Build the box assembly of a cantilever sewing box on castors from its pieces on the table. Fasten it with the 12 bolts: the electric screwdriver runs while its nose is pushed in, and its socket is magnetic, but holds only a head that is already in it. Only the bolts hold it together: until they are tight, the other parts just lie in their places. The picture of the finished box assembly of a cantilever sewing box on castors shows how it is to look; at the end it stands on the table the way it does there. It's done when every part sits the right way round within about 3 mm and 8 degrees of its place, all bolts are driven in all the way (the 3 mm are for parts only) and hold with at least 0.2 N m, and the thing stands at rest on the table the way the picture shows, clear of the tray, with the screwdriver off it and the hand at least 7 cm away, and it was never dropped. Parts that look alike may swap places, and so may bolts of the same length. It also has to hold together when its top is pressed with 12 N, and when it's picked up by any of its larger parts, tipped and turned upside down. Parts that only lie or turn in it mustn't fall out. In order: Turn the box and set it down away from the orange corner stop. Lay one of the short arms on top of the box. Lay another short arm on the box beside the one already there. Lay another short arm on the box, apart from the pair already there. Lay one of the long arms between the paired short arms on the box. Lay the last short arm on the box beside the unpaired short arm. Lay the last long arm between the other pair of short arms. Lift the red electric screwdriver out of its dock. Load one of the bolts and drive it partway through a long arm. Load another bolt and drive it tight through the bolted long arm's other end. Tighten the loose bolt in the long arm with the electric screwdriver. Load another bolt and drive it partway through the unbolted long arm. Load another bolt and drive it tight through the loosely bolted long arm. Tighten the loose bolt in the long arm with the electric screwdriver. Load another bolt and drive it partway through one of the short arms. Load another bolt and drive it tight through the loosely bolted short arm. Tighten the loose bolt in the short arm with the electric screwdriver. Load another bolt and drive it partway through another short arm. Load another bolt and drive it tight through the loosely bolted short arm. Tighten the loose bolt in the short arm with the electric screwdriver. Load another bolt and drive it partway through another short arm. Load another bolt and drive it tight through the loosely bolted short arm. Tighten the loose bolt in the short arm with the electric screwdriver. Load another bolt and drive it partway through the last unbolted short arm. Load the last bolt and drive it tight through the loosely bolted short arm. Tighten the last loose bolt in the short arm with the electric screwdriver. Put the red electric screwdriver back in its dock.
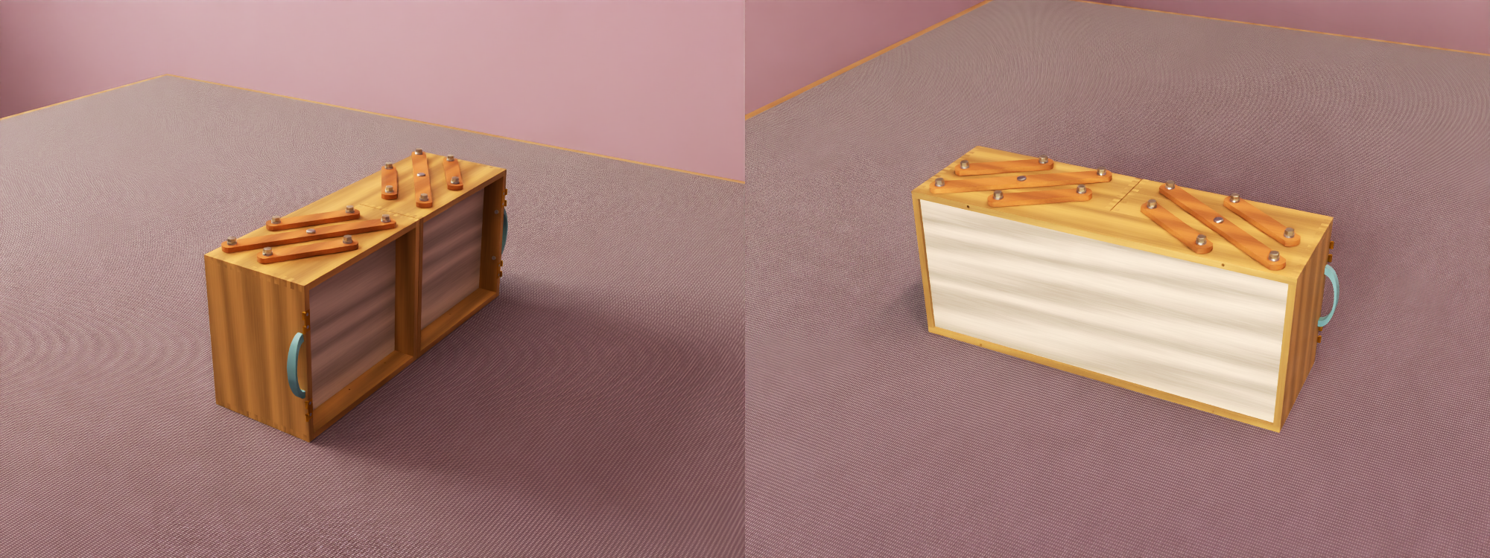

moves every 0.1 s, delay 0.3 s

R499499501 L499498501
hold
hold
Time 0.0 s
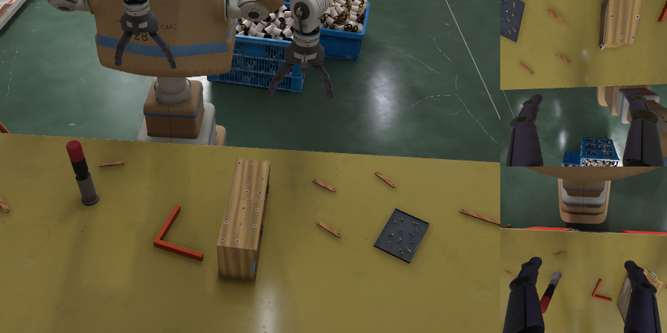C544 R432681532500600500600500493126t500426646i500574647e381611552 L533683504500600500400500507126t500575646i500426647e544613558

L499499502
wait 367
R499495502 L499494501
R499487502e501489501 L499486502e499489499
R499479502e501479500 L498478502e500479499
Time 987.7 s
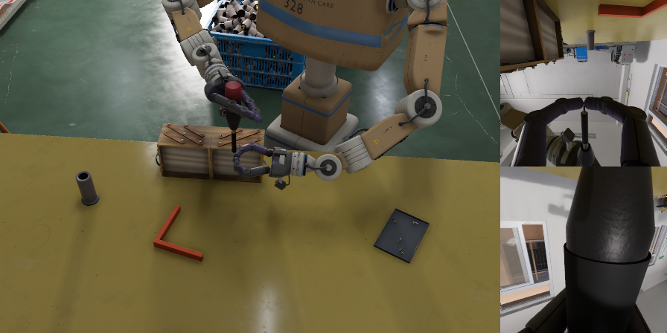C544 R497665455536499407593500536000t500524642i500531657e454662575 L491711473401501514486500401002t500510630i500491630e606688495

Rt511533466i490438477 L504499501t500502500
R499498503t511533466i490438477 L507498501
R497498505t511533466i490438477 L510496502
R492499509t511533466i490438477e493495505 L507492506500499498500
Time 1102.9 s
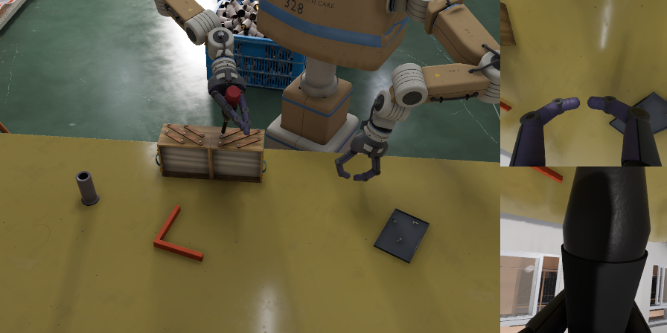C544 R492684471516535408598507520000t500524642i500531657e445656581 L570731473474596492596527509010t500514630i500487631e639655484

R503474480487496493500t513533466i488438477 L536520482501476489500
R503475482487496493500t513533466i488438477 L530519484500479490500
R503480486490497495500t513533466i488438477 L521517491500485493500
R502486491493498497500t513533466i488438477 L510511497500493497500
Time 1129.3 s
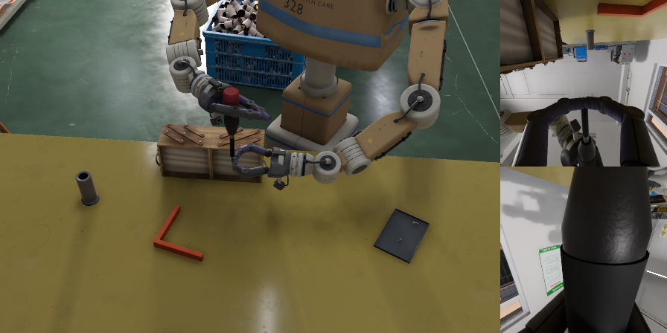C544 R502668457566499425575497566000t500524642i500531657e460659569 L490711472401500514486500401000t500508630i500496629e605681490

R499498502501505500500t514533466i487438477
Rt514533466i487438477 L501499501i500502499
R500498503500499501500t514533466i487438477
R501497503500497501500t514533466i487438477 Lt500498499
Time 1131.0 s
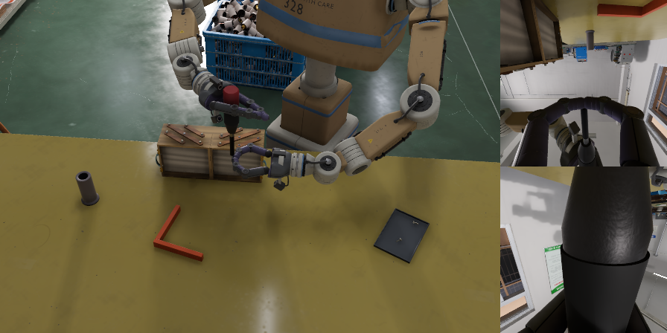C544 R501667456562499422578497562000t500524642i500531657e458658571 L490711472401500514486500401000t500507630i500496630e605681490

Rt514533466i487438477
Rt514533466i487438477
Rt514533466i487438477
Rt514533466i487438477
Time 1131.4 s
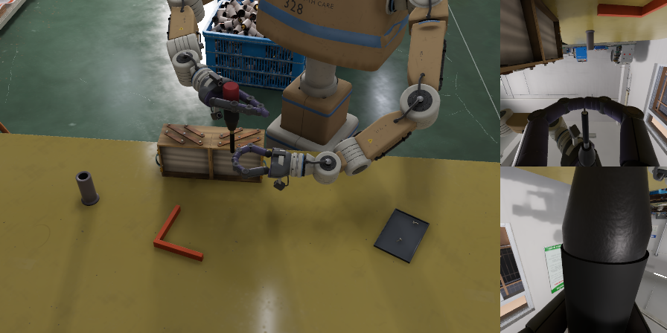C544 R501664457562499422578497562000t500524642i500531657e457657571 L490711472401500514486500401000t500507630i500496630e605681490

Rt514533466i487438477
Rt514533466i487438477
Rt514533466i487438477
Rt514533466i487438477
Rt514533466i487438477
Rt514533466i487438477
Rt514533466i487438477
Rt514533466i487438477
Rt514533466i487438477
Rt514533466i487438477
Rt514533466i487438477
Rt514533466i487438477
Rt514533466i487438477
Rt514533466i487438477
Rt514533466i487438477
Rt514533466i487438477
Rt514533466i487438477
Rt514533466i487438477
Rt514533466i487438477
Rt514533466i487438477
Rt514533466i487438477
Rt514533466i487438477
Rt514533466i487438477
Rt514533466i487438477
Rt514533466i487438477
Rt514533466i487438477
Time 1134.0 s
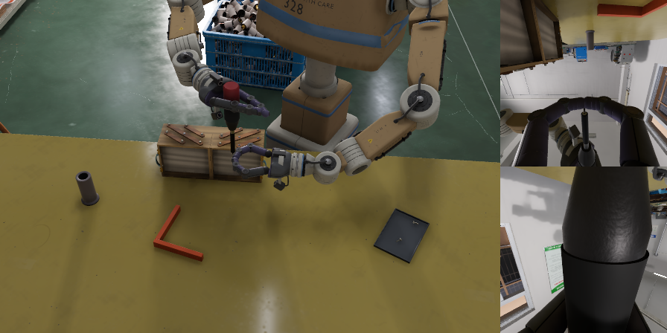C544 R501664457562499422578497562000t500524642i500531657e457657571 L490711472401500514486500401000t500507630i500496630e605681490

Rt514533466i487438477
Rt514533466i487438477
Rt514533466i487438477
Rt514533466i487438477
Rt514533466i487438477
Rt514533466i487438477
Rt514533466i487438477
Rt514533466i487438477
Rt514533466i487438477
Rt514533466i487438477
Rt514533466i487438477
Rt514533466i487438477
Rt514533466i487438477
Rt514533466i487438477
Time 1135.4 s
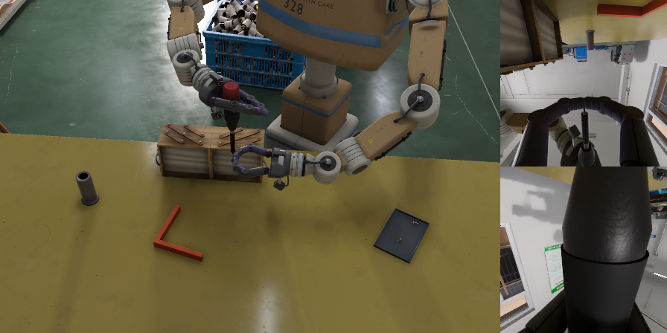C544 R501664457562499422578497562000t500524642i500531657e457657571 L490711472401500514486500401000t500507630i500496630e605681490

Rt514533466i487438477
Rt514533466i487438477
Rt514533466i487438477
Rt514533466i487438477
Rt514533466i487438477
Rt514533466i487438477
Rt514533466i487438477
Rt514533466i487438477
Rt514533466i487438477
Rt514533466i487438477
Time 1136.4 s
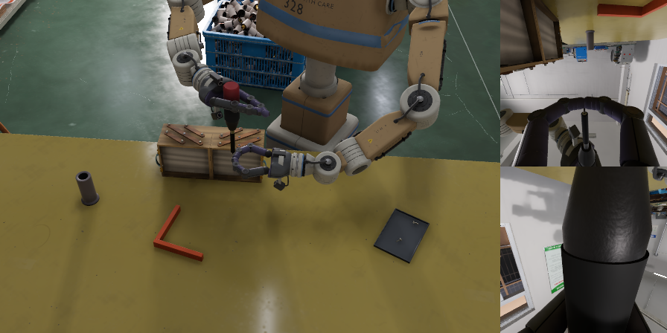C544 R501664457562499422578497562000t500524642i500531657e457657571 L490711472401500514486500401000t500507630i500496630e605681490

Rt514533466i487438477
Rt514533466i487438477
Rt514533466i487438477
Rt514533466i487438477
Rt514533466i487438477
Rt514533466i487438477
Rt514533466i487438477
Rt514533466i487438477
Rt514533466i487438477
Rt514533466i487438477
Rt514533466i487438477
Rt514533466i487438477
Rt514533466i487438477
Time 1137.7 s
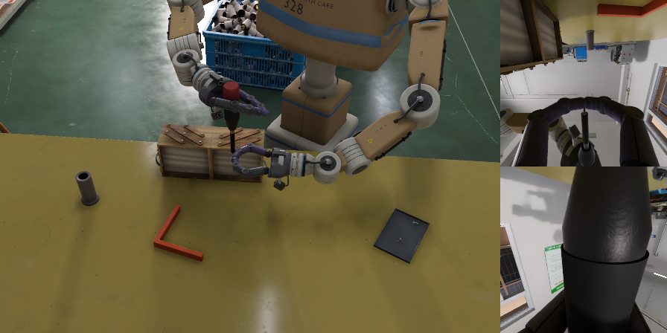C544 R501664457562499422578497562000t500524642i500531657e457657571 L490711472401500514486500401000t500507630i500496630e605681490

Rt514533466i487438477
Rt514533466i487438477
Rt514533466i487438477
Rt514533466i487438477
Rt514533466i487438477
Rt514533466i487438477
Rt514533466i487438477
Rt514533466i487438477
Rt514533466i487438477
Rt514533466i487438477
Rt514533466i487438477
Rt514533466i487438477
Rt514533466i487438477
Rt514533466i487438477
Rt514533466i487438477
Rt514533466i487438477
Rt514533466i487438477
Rt514533466i487438477
Rt514533466i487438477
Rt514533466i487438477
Rt514533466i487438477
Rt514533466i487438477
Rt514533466i487438477
Rt514533466i487438477
Rt514533466i487438477
Rt514533466i487438477
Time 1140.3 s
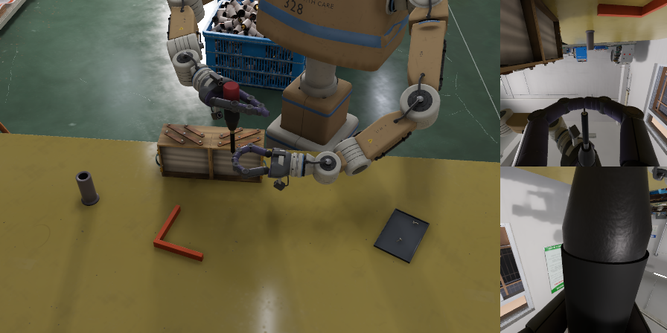C544 R501664457562499422578497562000t500524642i500531657e457657571 L490711472401500514486500401000t500507630i500496630e605681490

Rt514533466i487438477
Rt514533466i487438477
Rt514533466i487438477
Rt514533466i487438477
Rt514533466i487438477
Rt514533466i487438477
Rt514533466i487438477
Rt514533466i487438477
Rt514533466i487438477
Rt514533466i487438477
Rt514533466i487438477
Rt514533466i487438477
Rt514533466i487438477
Rt514533466i487438477
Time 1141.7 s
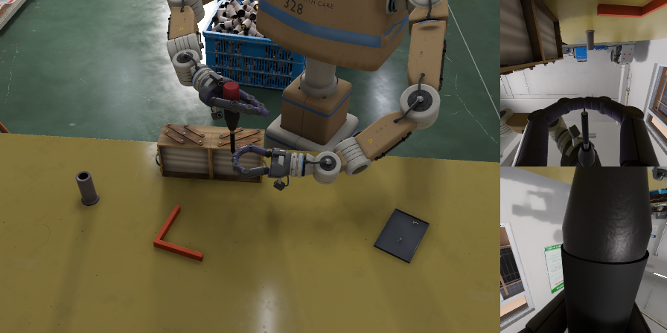C544 R501664457562499422578497562000t500524642i500531657e457657571 L490711472401500514486500401000t500507630i500496630e605681490

Rt514533466i487438477
Rt514533466i487438477
Rt514533466i487438477
Rt514533466i487438477
Rt514533466i487438477
Rt514533466i487438477
Rt514533466i487438477 Lt500499499i500501499
Rt514533466i487438477 Lt500502499i500497500
Rt514533466i487438477 Lt500505500i500494501
Rt514533466i487438477 Lt500505500i500493501
Rt514533466i487438477
Rt514533466i487438477
Rt514533466i487438477
Rt514533466i487438477 Lt500502500i500498500
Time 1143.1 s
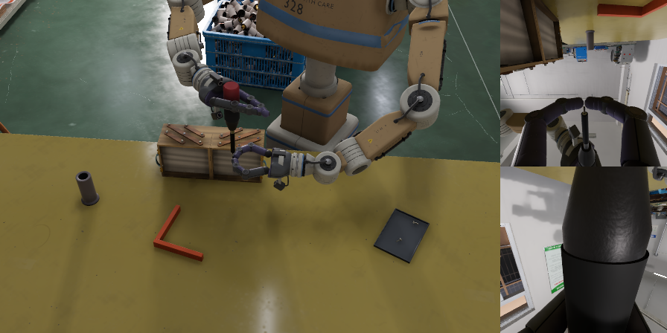C544 R501664457562499422578497562000t500524642i500531657e457657571 L490711472401500514486500401002t500511630i500491631e605681490

Rt514533466i487438477 L501498502
Rt514533466i487438477 L503498501
R500498503t514533466i487438476 L507498501t500501500i500498500
R500499505t514533466i487438476 L510497502t500501500i500499500
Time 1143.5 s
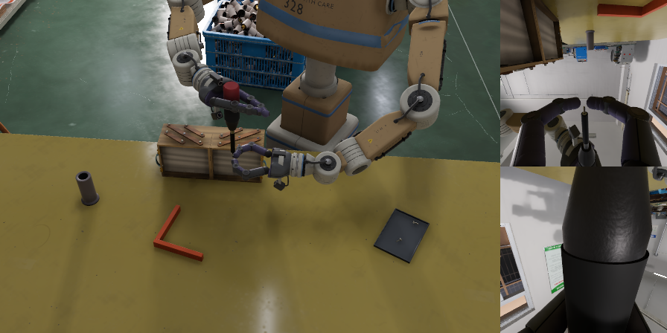C544 R501664457562499422578497562000t500524642i500531657e457657571 L490711472401500514486500401008t500513630i500488631e605681490

R501500511t514533466i487438477 L513496506500501498500e510492494
R502502519t514533466i487438477 L515495512499501495500
R502504527t514533466i487438477 L516491521498502492500
R503506533t514533466i487438477 L517489530497503489500
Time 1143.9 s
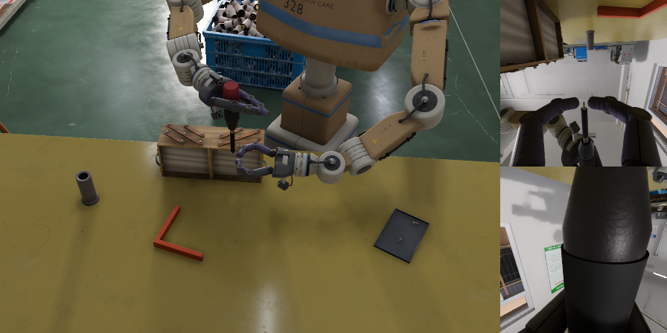C544 R501665457562499422578497562000t500524642i500531657e457657571 L494711473401501514486500401011t500514630i500486631e607681490

R504506536500500500500t514533466i487438477 L517487536497503486500
R504507538t514533466i487438477 L518486540497503485500
R505507540500500501500t514533466i487438477e481504527 L518486542496504484500
R505506539500501501500t514533466i487438477 L517487541496504484500
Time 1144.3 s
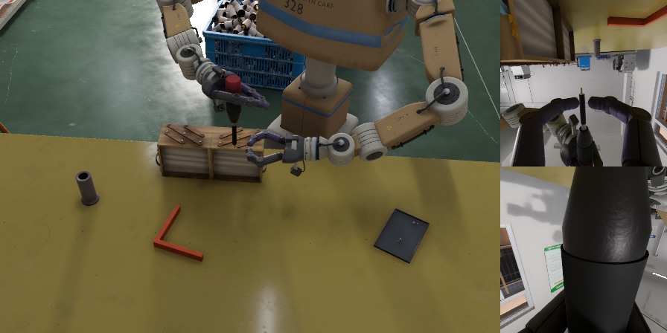C544 R502667468562499421579497562000t500524642i500531657e448660579 L500708482402514516484499401011t500514630i500486631e617673485

R505505539t514533466i487438477 L515486539497504485500
R504506539t514533466i487438477 L514486535498504486500
R504506534t514533466i487438477 L512487528498504488500
R504506527t514533466i487438477 L508491521498503491500
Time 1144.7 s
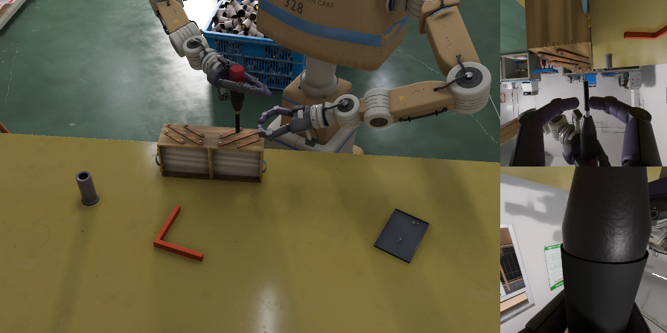C544 R503671484560499420580497560000t500524642i500531657e440663591 L507703499408536518480499402011t500514630i500486631e625661482

R503506518t514533466i487438477 L504494513
R502507511501500501500t514533466i487438477 L502496507500501498500
R501505505t514533466i487438477
R500504502t514533466i487438477
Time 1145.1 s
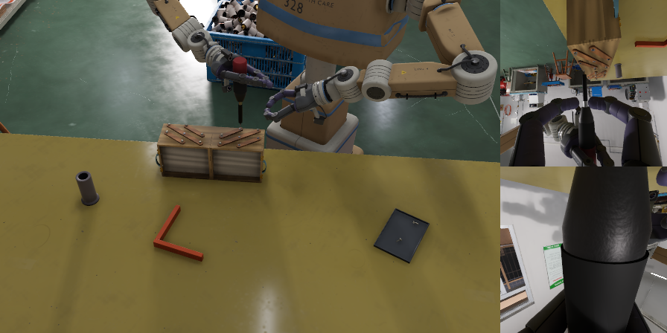C544 R505674497560499420580497560000t500524642i500531657e435666602 L512700509415549521476500403011t500514630i500486631e624653480

R500501501500500500500t514533466i487438477
Rt514533466i487438477 L500499501
Rt514533466i487438477
Rt514533466i487438477
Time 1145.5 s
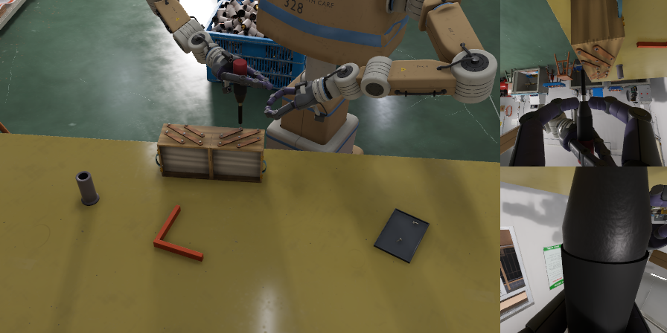C544 R505677499560499420580497560000t500524642i500531657e435668604 L512699510416550521476500403011t500514630i500486631e624652479

Rt514533466i487438477
Rt514533466i487438477
Rt514533466i487438477
Rt514533466i487438477
Rt514533466i487438476
Rt514533466i487438476
Rt514533466i487438477
Rt514533466i487438477
Rt514533466i487438477
Rt514533466i487438477
Rt514533466i487438476
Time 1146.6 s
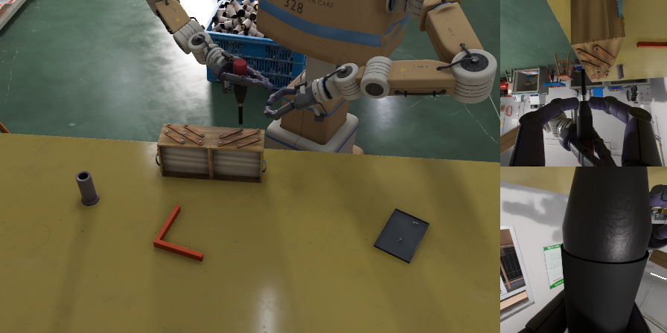C544 R505677499560499420580497560000t500524642i500531657e435668604 L512700510416550521476500403011t500514630i500486631e623652479

Rt514533466i487438476
Rt514533466i487438477
Rt514533466i487438477
Rt514533466i487438477
Rt514533466i487438476
Rt514533466i487438476
Rt514533466i487438477
Rt514533466i487438477
Rt514533466i487438477
Rt514533466i487438476
Rt514533466i487438476
Rt514533466i487438477
Rt514533466i487438477
Rt514533466i487438477
R500499501t514533466i487438476
R500501501t514533466i487438476
Rt514533466i487438477
R501500501t514533466i487438477
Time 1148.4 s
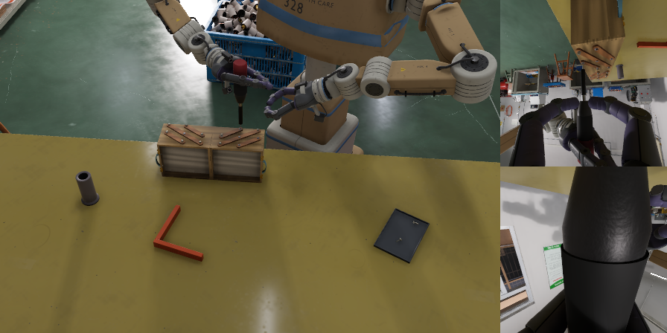C544 R505677499560499420580497560000t500524642i500531657e435668604 L512700510416550521476500403011t500514630i500486631e624652479

R501500500t514533466i487438477
R501501500t514533466i487438476
R501501501t514533466i487438476
Rt514533466i487438477
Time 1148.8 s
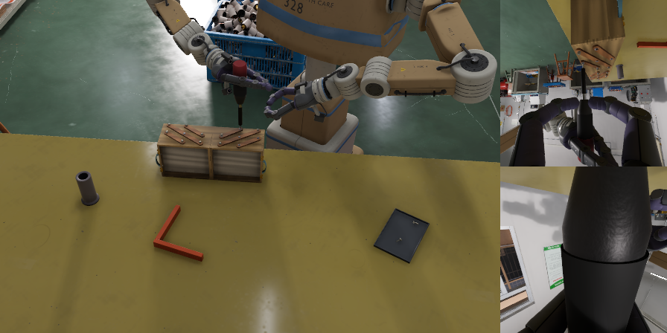C544 R505677499560499420580497560000t500524642i500531657e435668604 L512700510416550521476500403011t500514630i500486631e624652479

R500501501t514533466i487438477
Rt514533466i487438477
Rt514533466i487438476
Rt514533466i487438476
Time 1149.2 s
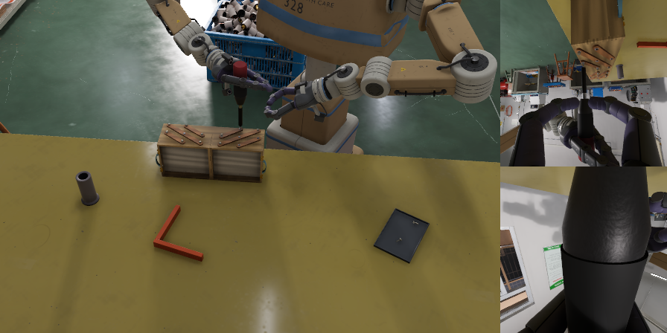C544 R505678498560499420580497560000t500524642i500531657e435669604 L512699510416550521476500403011t500514630i500486631e623652479

Rt514533466i487438477
Rt514533466i487438477
Rt514533466i487438477
Rt514533466i487438476
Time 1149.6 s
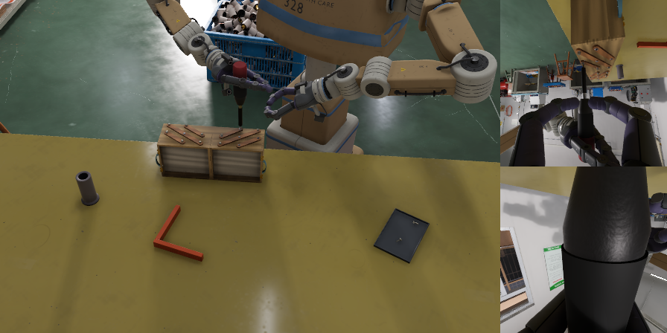C544 R505678498560500420580497560000t500524642i500531657e435668603 L512700510416550521476500403011t500514630i500486631e623652479

Rt514533466i487438476
Rt514533466i487438477
Rt514533466i487438477
Rt514533466i487438477
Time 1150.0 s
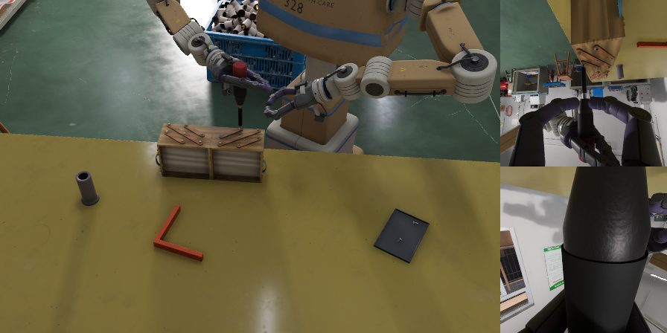C544 R505678498560500420580497560000t500524642i500531657e435668603 L512700510416550521476500403011t500514630i500486631e623652479

Rt514533466i487438476
Rt514533466i487438476
Rt514533466i487438476
Rt514533466i487438477
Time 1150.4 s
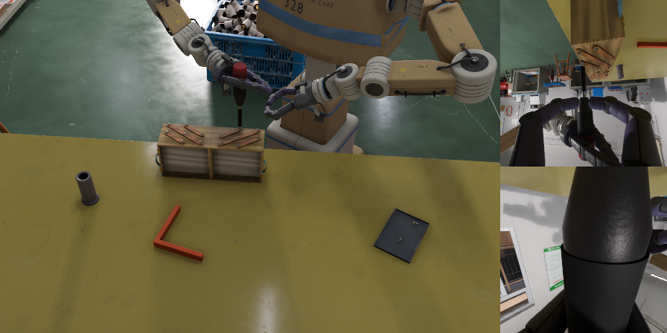C544 R504679498560500420580497560000t500524642i500531657e435669604 L512700510416550521476500403011t500514630i500486631e623652479

Rt514533466i487438477
Rt514533466i487438477
Rt514533466i487438477
Rt514533466i487438476
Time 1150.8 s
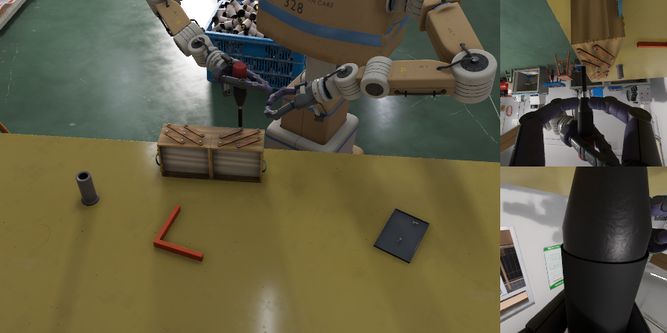C544 R505679498560499420580497560000t500524642i500531657e435669604 L512699510416550521476500403011t500514630i500486631e624652479

Rt514533466i487438476
Rt514533466i487438477
Rt514533466i487438477
R501497501t514533466i487438477
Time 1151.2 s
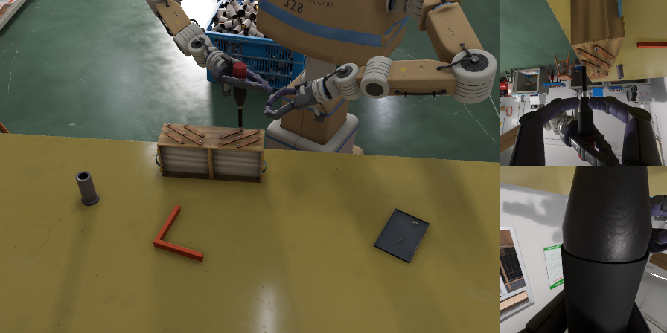C544 R505679498560499420580497560000t500524642i500531657e435669604 L512699510416550521476500403011t500514630i500486631e624652479

R500495501t514533466i487438477
R500495502t514533466i487438476
R500496502t514533466i487438476
R500497502t514533466i487438476
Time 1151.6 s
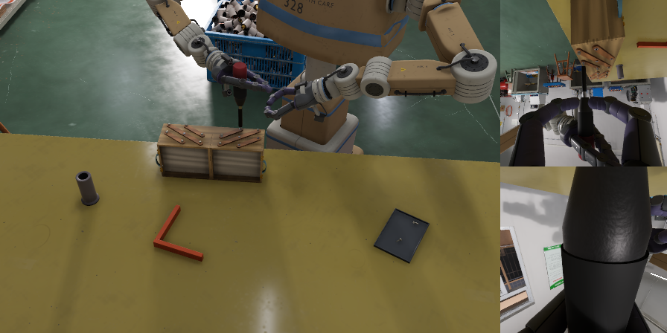C544 R505679498560499420580497560000t500524642i500531657e435669604 L512699510416550521476500403011t500514630i500486631e624652479

Rt514533466i487438477
R500499502t514533466i487438477
R500500502t514533466i487438477
R500501502t514533466i487438477
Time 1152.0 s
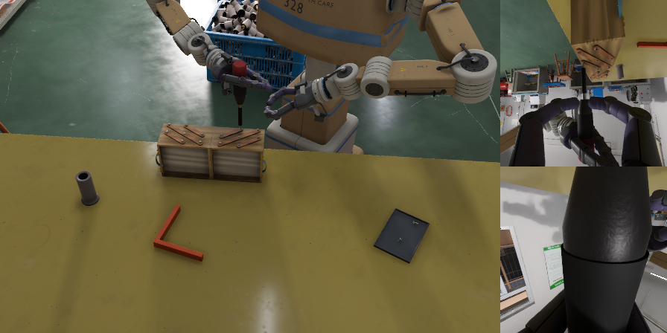C544 R504678499560499420580497560000t500524642i500531657e435669604 L512699510416550521476500403011t500514630i500486631e624652479

Rt514533466i487438477
R501500501t514533466i487438476
Rt514533466i487438476
Rt514533466i487438476
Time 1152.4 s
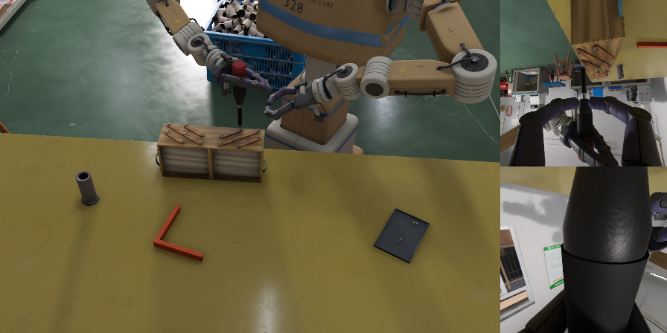C544 R504678499560499420580497560000t500524642i500531657e435669604 L512699510416550521476500403011t500514630i500486631e624652479

Rt514533466i487438477
Rt514533466i487438477
Rt514533466i487438477
Rt514533466i487438477
Rt514533466i487438477
Rt514533466i487438476
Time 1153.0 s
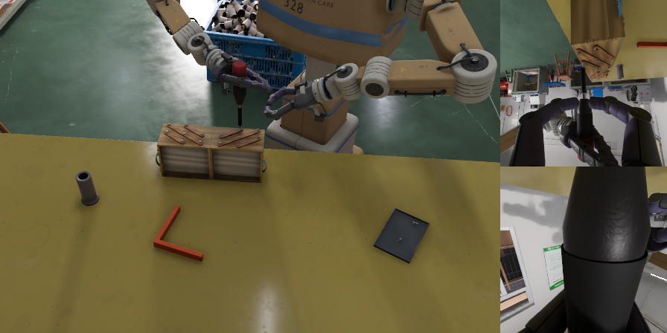C544 R504678499560500420580497560000t500524642i500531657e435668604 L512700510416550521476500403011t500514630i500486631e623652479

Rt514533466i487438476
Rt514533466i487438476
Rt514533466i487438477
Rt514533466i487438477
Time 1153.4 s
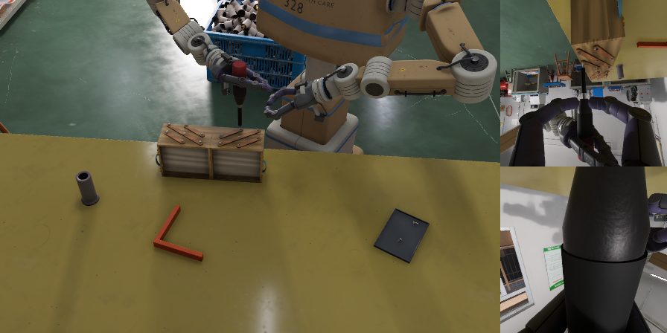C544 R504678499560500420580497560000t500524642i500531657e435668604 L512700510416550521476500403011t500514630i500486631e623652479

Rt514533466i487438477
Rt514533466i487438477
Rt514533466i487438477
Rt514533466i487438476
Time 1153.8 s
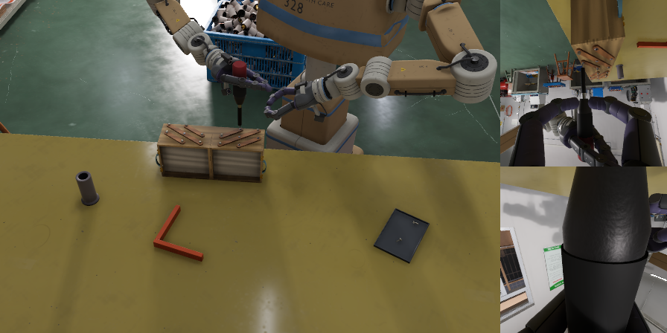C544 R504678499560500420580497560000t500524642i500531657e435668604 L512699510416550521476500403011t500514630i500486631e623652479

Rt514533466i487438476
Rt514533466i487438476
Rt514533466i487438477
Rt514533466i487438477
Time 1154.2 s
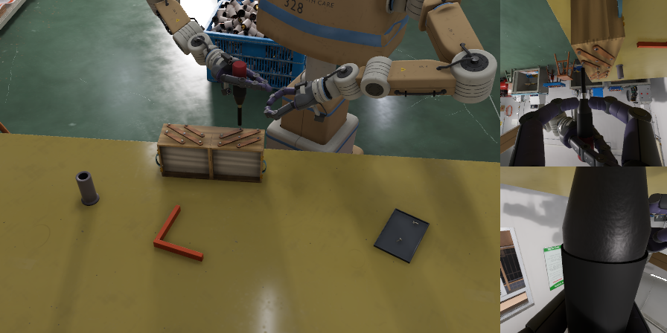C544 R504678499560500420580497560000t500524642i500531657e435668604 L512699510416550521476500403011t500514630i500486631e623652479

Rt514533466i487438477
Rt514533466i487438477
R500497501t514533466i487438477
R500496500t514533466i487438476
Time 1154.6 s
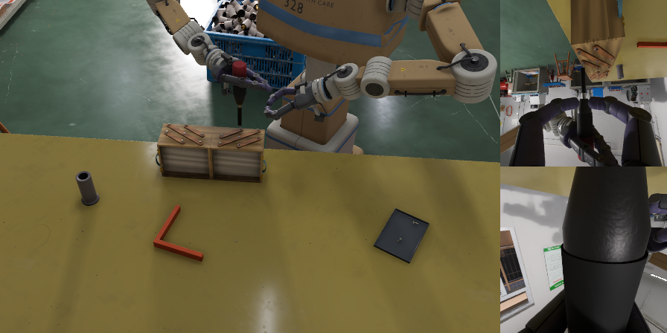C544 R504678499560500420580497560000t500524642i500531657e435668604 L512699510416550521476500403011t500514630i500486631e623652479

R501495500t514533466i487438476
Rt514533466i487438476
R502497501t514533466i487438477
R501498500t514533466i487438477
